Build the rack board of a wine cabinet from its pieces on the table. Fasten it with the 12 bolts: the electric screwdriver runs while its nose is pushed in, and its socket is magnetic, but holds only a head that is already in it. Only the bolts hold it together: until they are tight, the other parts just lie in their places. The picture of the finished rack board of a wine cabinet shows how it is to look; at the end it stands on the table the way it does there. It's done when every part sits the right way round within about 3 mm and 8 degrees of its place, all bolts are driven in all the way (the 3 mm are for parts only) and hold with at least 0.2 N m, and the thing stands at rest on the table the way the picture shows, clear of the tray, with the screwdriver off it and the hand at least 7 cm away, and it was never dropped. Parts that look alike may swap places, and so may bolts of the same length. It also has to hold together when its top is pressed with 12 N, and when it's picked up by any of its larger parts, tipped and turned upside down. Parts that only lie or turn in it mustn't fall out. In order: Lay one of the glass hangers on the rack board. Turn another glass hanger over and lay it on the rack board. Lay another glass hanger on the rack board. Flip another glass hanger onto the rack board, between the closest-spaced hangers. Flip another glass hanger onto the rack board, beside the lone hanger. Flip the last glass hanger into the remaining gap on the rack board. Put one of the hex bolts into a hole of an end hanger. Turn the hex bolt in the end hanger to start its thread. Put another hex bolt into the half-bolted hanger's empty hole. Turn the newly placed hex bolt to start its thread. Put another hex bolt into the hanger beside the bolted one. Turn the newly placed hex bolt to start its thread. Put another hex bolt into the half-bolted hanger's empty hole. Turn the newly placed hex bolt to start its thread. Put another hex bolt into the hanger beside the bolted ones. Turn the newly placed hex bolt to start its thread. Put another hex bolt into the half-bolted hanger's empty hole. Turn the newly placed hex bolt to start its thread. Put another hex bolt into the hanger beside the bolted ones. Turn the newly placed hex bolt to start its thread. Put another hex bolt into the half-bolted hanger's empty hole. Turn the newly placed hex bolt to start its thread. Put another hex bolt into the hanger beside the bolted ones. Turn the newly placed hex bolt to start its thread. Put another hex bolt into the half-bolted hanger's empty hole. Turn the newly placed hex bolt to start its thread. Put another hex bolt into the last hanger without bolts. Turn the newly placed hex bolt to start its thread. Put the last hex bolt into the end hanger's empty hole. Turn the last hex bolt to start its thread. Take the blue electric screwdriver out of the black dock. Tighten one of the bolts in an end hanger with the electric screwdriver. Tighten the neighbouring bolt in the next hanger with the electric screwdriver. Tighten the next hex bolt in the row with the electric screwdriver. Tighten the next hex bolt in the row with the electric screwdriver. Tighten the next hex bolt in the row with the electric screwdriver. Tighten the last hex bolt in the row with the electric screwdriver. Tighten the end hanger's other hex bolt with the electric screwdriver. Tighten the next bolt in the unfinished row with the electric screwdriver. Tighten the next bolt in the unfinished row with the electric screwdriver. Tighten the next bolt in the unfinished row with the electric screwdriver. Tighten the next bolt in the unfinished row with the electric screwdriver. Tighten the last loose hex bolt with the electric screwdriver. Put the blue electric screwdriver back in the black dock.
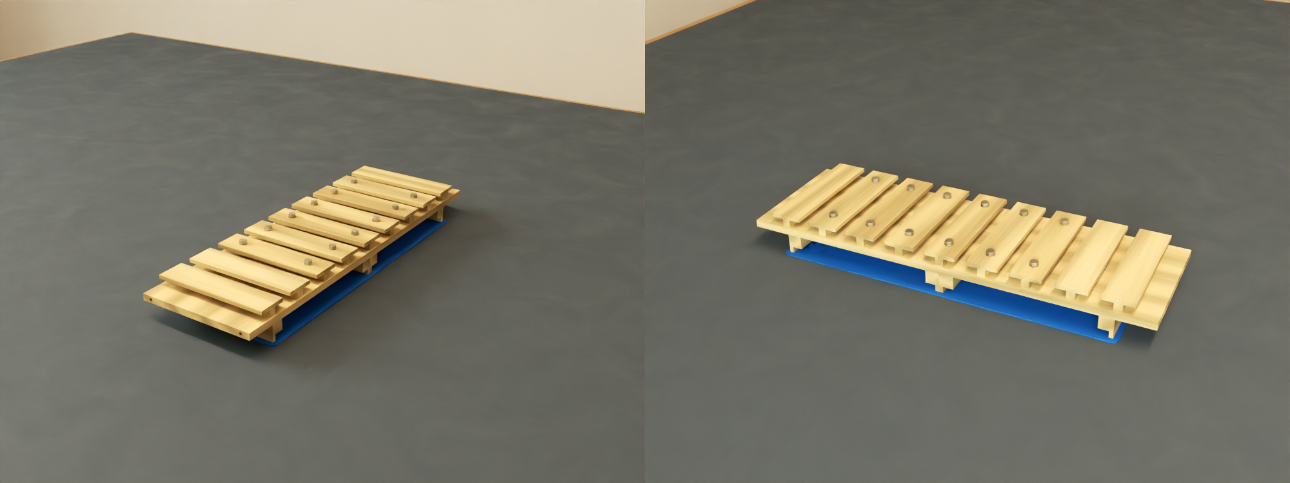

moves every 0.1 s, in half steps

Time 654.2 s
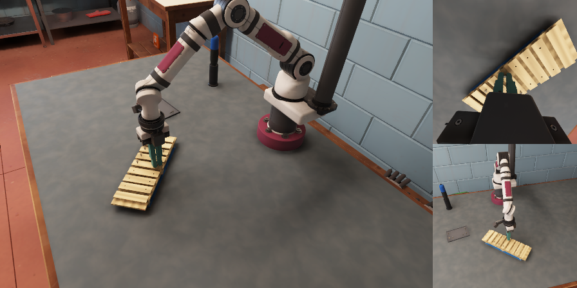C541 R462663414499600502416501446006

R498504499500532500500
R498504499500560500500
R498504499500588500500
R499504502500606500500
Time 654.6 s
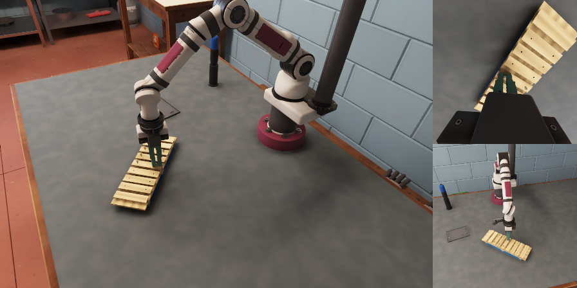C541 R462663414501600502402501481006

R499504502499614502500
R499504502500616500500
R500504500500616500500
R500504500500616500500
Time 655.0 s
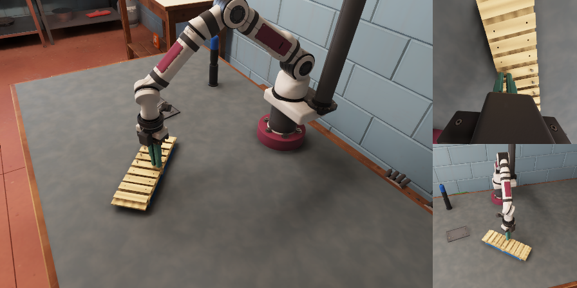C541 R461663415502600501418501558006

R500504500500614500500
R500504500501614498500
R500504500501616498500
R500504500500616500500
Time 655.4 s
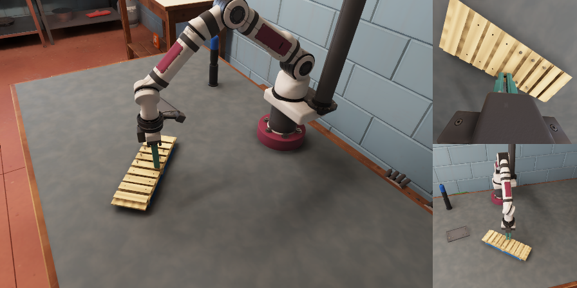C541 R461663415502600500485500599006

R500504500499616502500
R500504500500616500500
R500504500498616499500
R500506500498610499500
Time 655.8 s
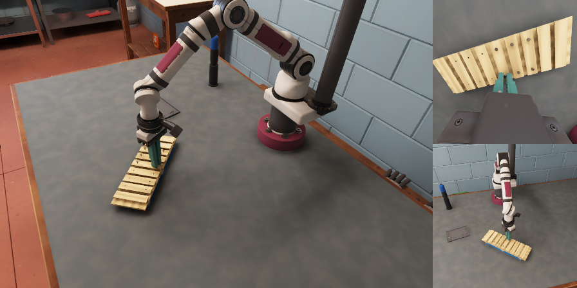C541 R462663415501600499562500578006

R500506500500594500500
R500504500500572500514
R500504500499540502510
R500504500499508502500
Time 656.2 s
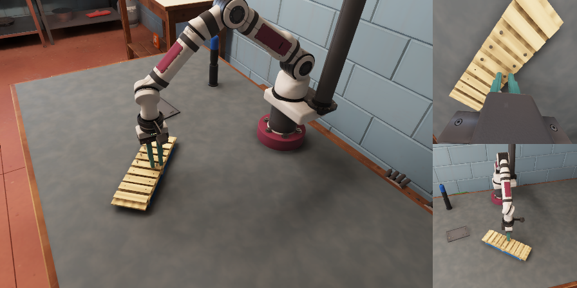C541 R462663415500600498592501538020

R500500500500474500500
R500498500500448500500
R500498500500424500500
R501498498500410500500
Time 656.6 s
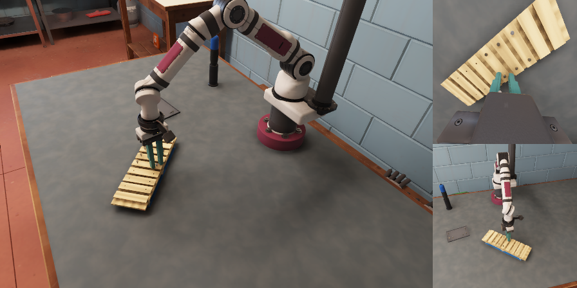C541 R462663415500600498576501565016

R501500498500404500500
R500500500500402500500
R500500500500402500500
R500500500500402500500
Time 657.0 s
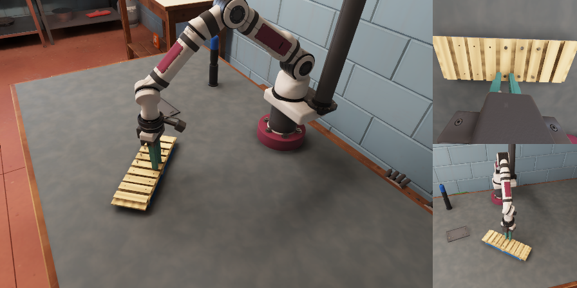C541 R462663415501600499517501599016

R500500500500402500500
R500500500502406501500
R500500500502422501500
R500500500500442500500
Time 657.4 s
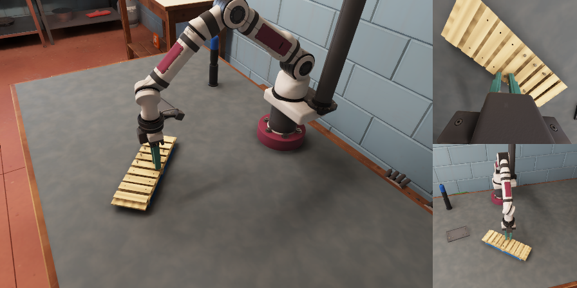C541 R462663415501600500454500589016

R500498500500468500500
R500496500500490500484
hold
hold
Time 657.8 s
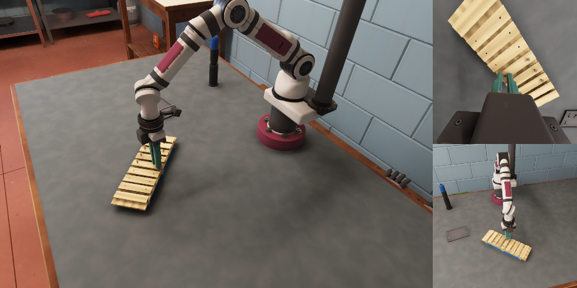C541 R461663415502600500442501582007

hold
hold
R500502500
R500504500500508500500
R500504500500532500500
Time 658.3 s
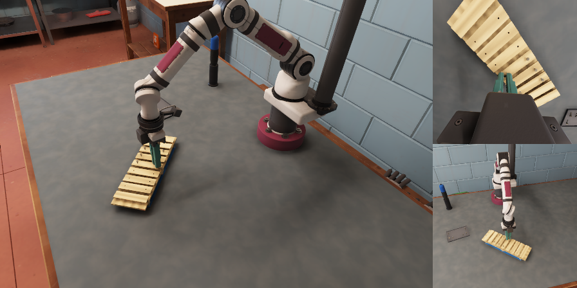C541 R461663415502600500446501584006

R500504500500560500500
R500504500500588500500
R500504500500606500500
R498504499500614500500
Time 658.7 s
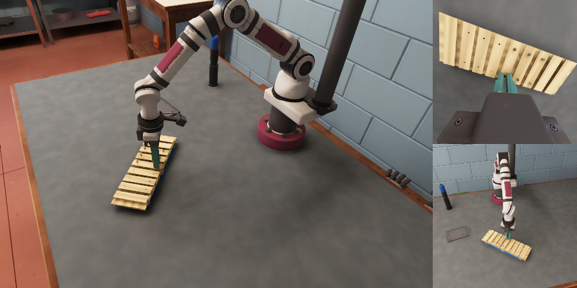C541 R462663415501600499506500600006

R498504499500616500500
R498504499500616500500
R500504500497616501500
R500504500497616501500
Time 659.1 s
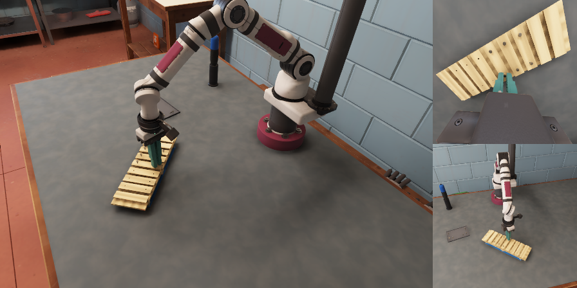C541 R462663415500600498577501564006

R498504499500616500500
R498504499500616500500
R498506499499616502500
R498506499499616502500
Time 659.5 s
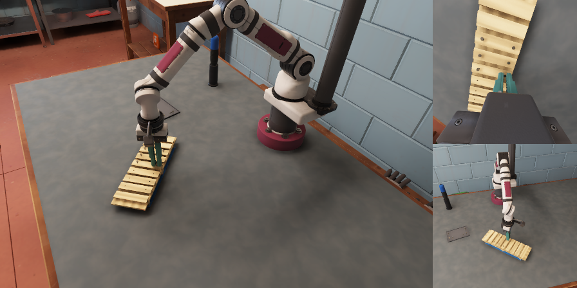C541 R462663415499600499599501488006

R498506499499616502500
R498506499499616502500
R500506500499610502500
R500506500499594502500
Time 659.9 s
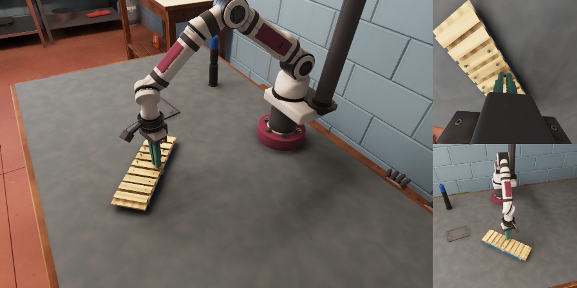C541 R462663415498600500562501421006

R500506500499570502514
R500504500500540500510
hold
hold
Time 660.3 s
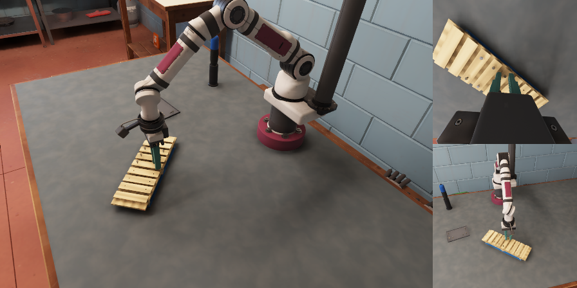C541 R462663414498600501541502409016

hold
hold
hold
hold
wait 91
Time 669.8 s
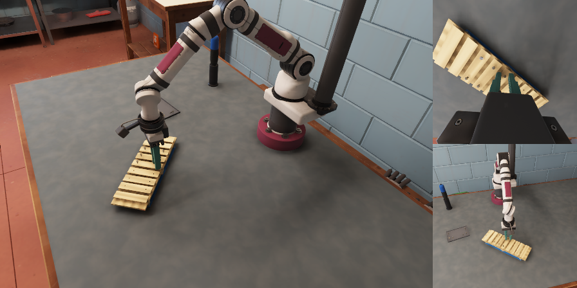C541 R462663414498600501541502409016

R500494500
R500486500
R496478505499494502500
R490472515499482502500
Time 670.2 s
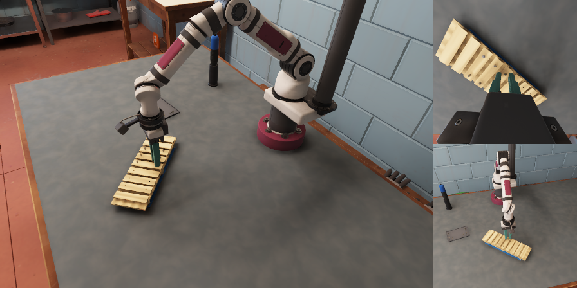C541 R462660415497600500544502410016

R479472533500464500500
R466478555502440501500
R455486577503418503494
R453490595505404504500
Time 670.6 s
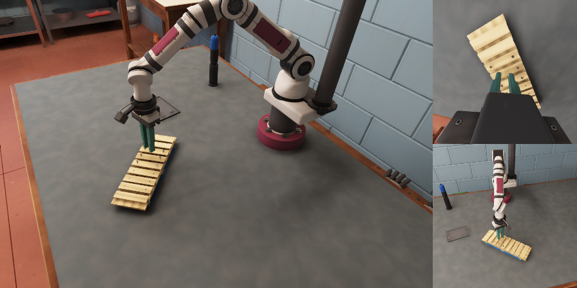C541 R455656428496600500579503439016

R455494607505396504500
R456500614507394503500
R461502613509394504500
R467500614510392502500
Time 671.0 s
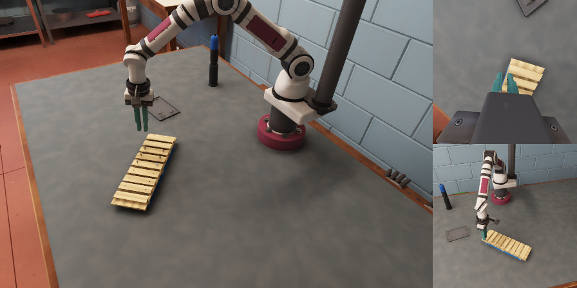C541 R446655451494600500599506510010

R473496614512394502500
R483498616513396501500
R491500619513396499500
R495500620514396497500
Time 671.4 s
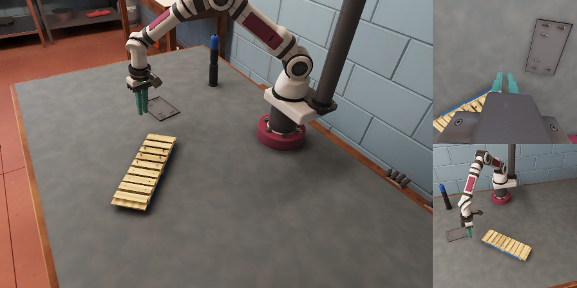C541 R442655475493600503567503575010

R497500619516396498500
R502504617517396496500
R509512615517396494500
R515518617517398494500
